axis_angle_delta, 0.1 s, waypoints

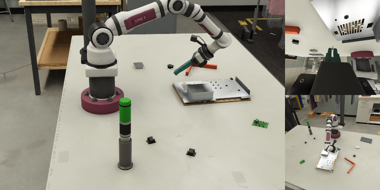R 330 158 822, -71 25 -66, -36 -93 4, 6. Camera 1 -1324 1496, 11 88 -47, 99 -11 2

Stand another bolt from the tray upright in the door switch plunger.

position: 1.2 -2.3 -0.4; rotation: 0.87 0.47 -0.11 1.7; gripper: 0.4
